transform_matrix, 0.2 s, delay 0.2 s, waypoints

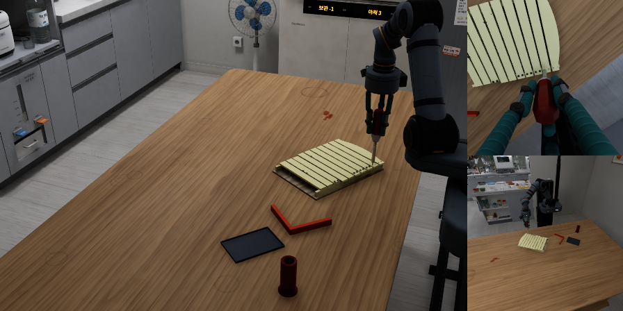R 384 -342 165, 0 -2 -100, -5 -100 2, 32. Base. Camera 192 1249 945, 34 -80 -49, -92 -39 -2
matrix: 0.999 -0.047 -0.005 0.384 -0.047 -0.999 -0.021 -0.342 -0.004 0.021 -1.000 0.165; gripper: 0.032
base: 0.000 0.000 0.000

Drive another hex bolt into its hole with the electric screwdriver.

matrix: 0.999 -0.046 -0.008 0.384 -0.046 -0.999 -0.020 -0.342 -0.007 0.020 -1.000 0.161; gripper: 0.020
base: 0.000 0.001 0.000
